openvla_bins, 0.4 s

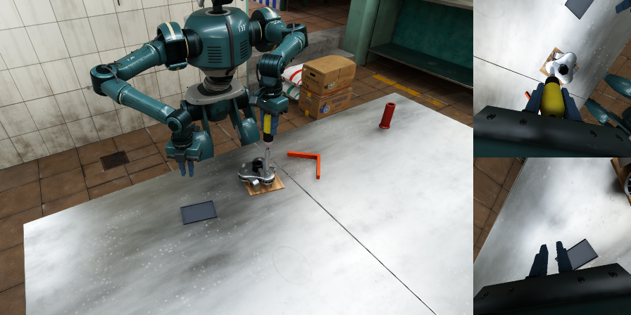R -171 52 1098, 3 79 62, 98 9 -16, 17. L 104 -94 1014, 3 79 61, -63 -46 62, 33. Base. Camera 806, -3 -79 -62

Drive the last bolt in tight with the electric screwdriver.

128 128 128 128 128 128 41 129 94 155 118 121 138 0 128 128 128
